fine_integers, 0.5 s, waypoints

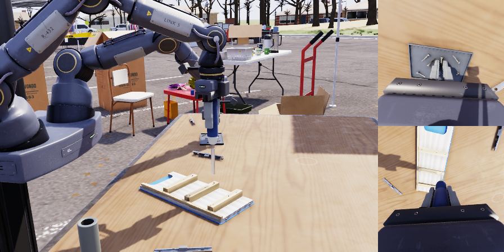R 581 -8 969, -1 -1 -100, 27 96 -1, 31. L 505 476 775, 0 0 -100, 24 -97 0, 8. Base. Camera 738 -965 1231, -22 94 -27, 98 22 -4
58123,-772,96923,-4313,-31059,118,3057,50515,47608,77500,31184,3746,-25,782,0,0,0

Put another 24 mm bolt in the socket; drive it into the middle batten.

58122,-770,97013,-4311,-31063,117,0,50476,47560,77391,31184,3748,-23,310,8,-4,0
